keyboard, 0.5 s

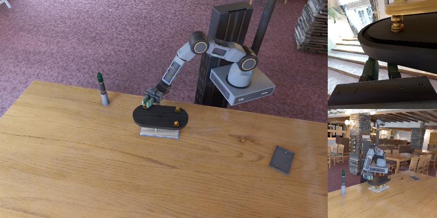R -89 963 939, -54 -3 -84, 84 1 -54, 20. Base. Camera 1088, 1 73 68, 100 -1 0

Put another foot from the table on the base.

> f1 z12
